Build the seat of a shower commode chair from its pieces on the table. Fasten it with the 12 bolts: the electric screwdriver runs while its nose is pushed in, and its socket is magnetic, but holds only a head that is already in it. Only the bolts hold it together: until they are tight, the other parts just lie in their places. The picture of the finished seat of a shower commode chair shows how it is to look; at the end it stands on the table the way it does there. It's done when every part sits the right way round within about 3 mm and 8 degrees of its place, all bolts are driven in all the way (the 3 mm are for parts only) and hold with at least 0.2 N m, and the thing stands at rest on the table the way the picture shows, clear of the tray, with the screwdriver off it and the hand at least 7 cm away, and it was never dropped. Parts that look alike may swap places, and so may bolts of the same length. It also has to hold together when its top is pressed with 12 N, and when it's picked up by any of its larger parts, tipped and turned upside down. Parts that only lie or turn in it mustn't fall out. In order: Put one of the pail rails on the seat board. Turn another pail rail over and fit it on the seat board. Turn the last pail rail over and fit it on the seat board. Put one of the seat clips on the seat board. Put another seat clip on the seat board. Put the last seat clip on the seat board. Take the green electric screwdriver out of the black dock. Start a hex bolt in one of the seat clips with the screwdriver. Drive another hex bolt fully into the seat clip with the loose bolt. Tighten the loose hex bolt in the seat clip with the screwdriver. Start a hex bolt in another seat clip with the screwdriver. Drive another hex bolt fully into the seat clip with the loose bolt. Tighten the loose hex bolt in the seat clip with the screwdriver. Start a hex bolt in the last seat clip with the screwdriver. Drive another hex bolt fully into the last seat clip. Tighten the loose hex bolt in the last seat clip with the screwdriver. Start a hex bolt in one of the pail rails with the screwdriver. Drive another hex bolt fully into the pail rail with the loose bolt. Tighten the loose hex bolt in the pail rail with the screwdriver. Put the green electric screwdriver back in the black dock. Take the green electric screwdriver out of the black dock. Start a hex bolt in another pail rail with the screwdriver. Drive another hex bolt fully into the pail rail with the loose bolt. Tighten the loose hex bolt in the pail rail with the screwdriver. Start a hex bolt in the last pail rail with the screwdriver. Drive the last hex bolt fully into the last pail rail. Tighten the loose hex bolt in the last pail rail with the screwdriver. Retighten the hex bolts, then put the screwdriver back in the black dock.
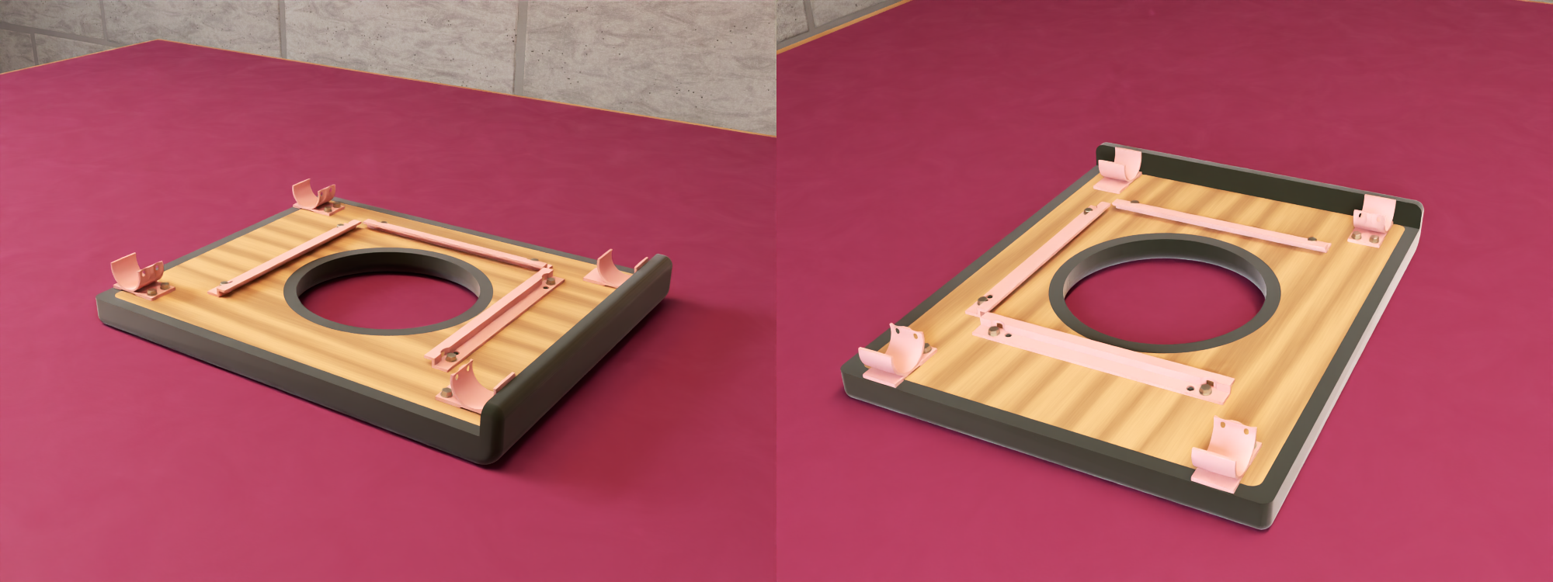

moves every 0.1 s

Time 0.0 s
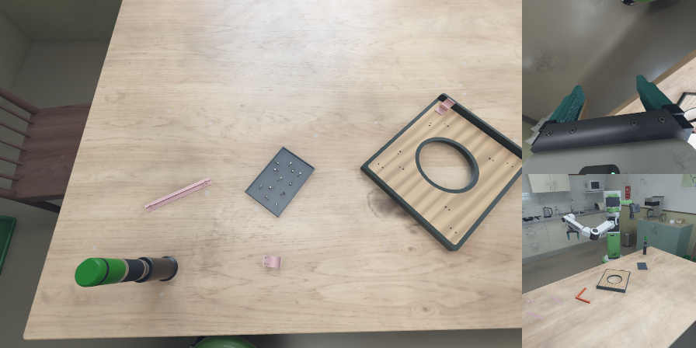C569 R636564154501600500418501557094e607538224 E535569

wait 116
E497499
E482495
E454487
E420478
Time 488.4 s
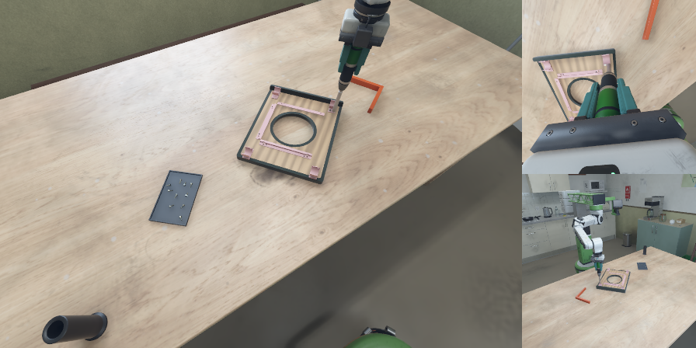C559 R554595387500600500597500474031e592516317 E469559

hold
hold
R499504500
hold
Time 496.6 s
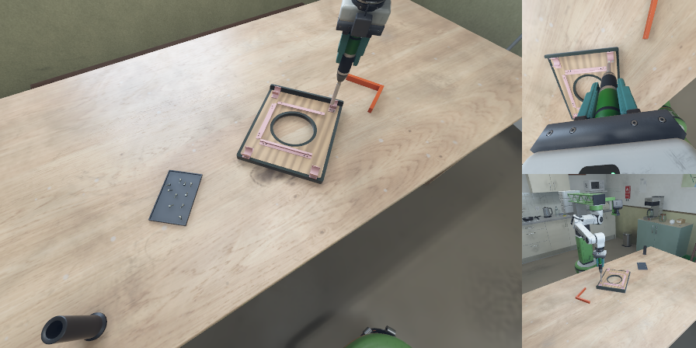C559 R550587385502600506597500474031e594510315 E469559

R500501500
R500502499
R501503499
R501504499
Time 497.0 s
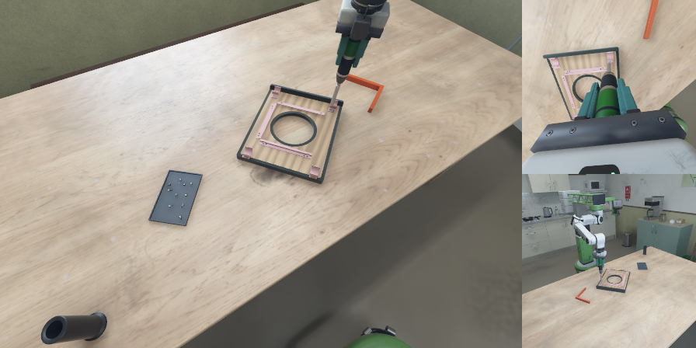C559 R551589385502600506597500474031e594510315 E469559

R501505500
R500504500
R500504501
R500503500
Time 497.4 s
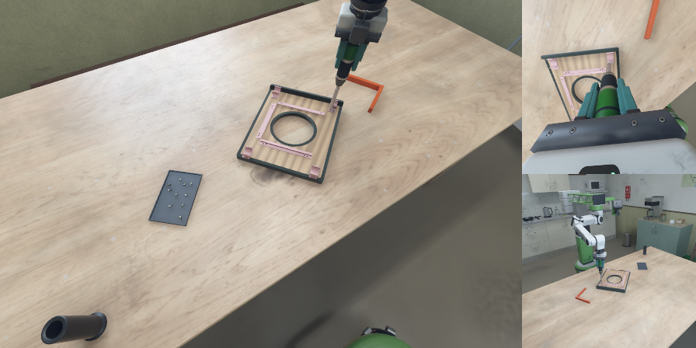C559 R551591385502600506597500474031e594512316 E469559

R500502500
R501500500
R501500501
R500501501
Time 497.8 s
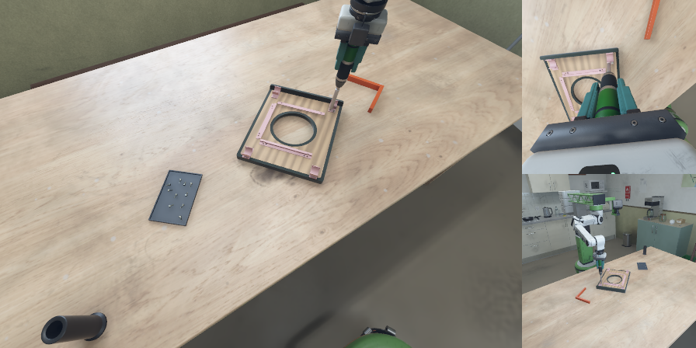C559 R551592386502600506597500474031e594513316 E469559

R500502501
R500503500
R500503500
R500503500
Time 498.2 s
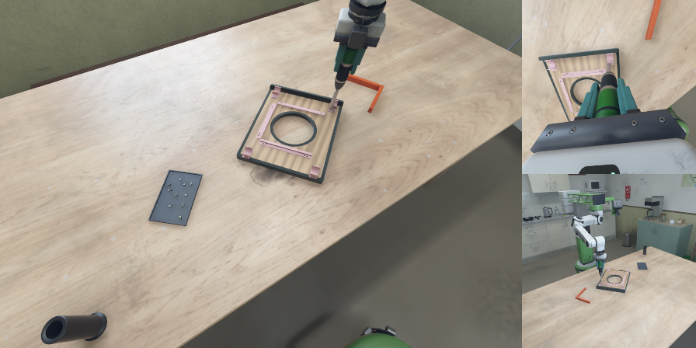C559 R551594386502600506597500474031e594514316 E469559

R500503500
R500505500
R500505500
R500504499
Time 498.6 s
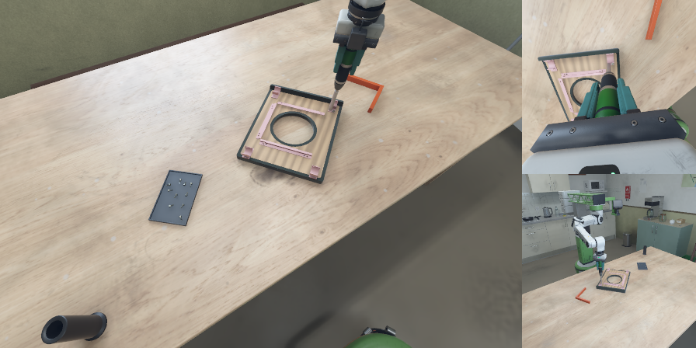C559 R551595386502600506597500474031e594514316 E469559

R500504499
hold
R500503500
hold
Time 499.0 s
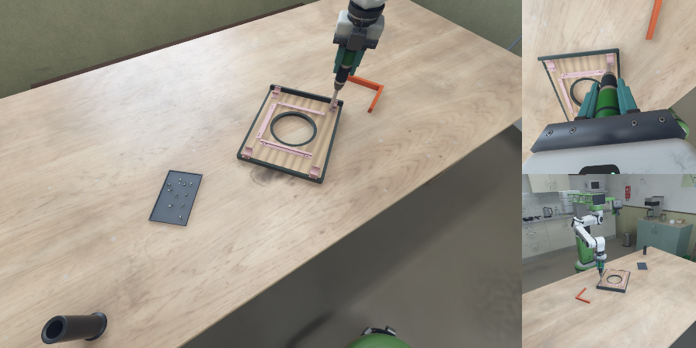C559 R551595386502600506597500474031e594514316 E469559

R500504499
hold
hold
hold
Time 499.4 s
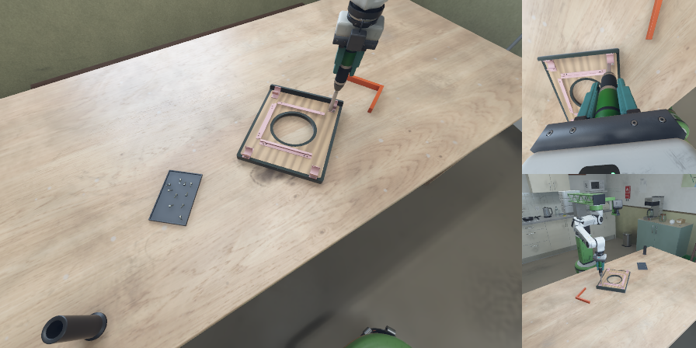C559 R551595386502600506597500474031e594514316 E469559

R500504500
hold
hold
R500504499
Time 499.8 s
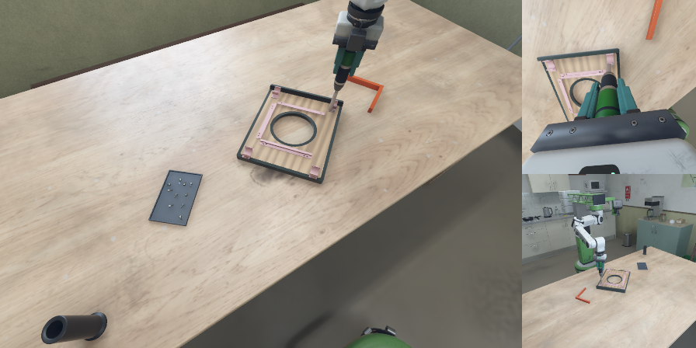C559 R551595386502600506597500474031e593515316 E469559

hold
hold
hold
hold
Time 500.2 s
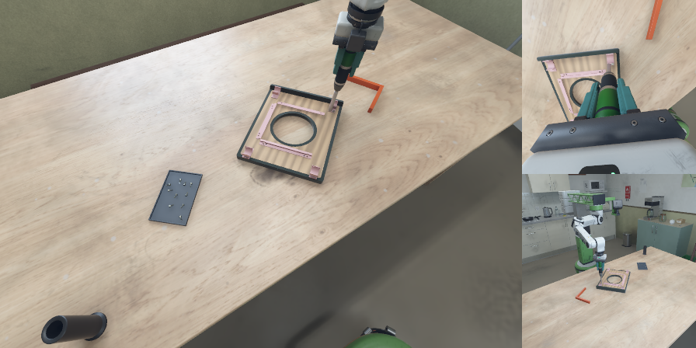C559 R551596386502600506597500474031e594515316 E469559

hold
hold
hold
hold
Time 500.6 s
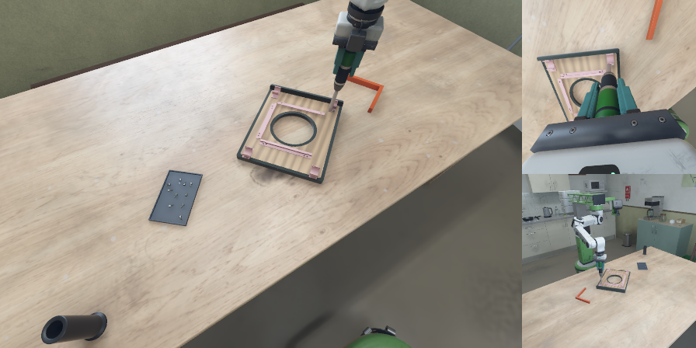C559 R551596386502600506597500474031e594515316 E469559

hold
hold
hold
hold
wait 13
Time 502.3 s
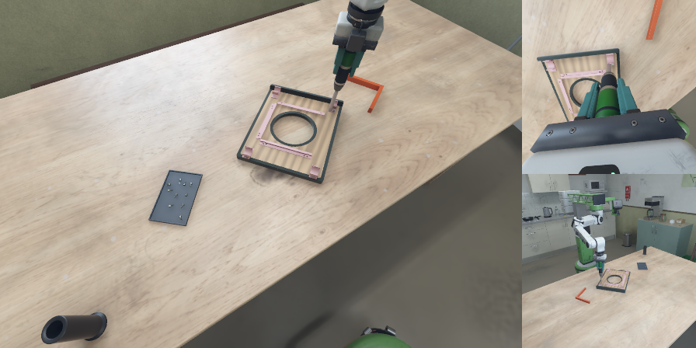C559 R551596386502600506597500474031e594515316 E469559

hold
hold
hold
hold
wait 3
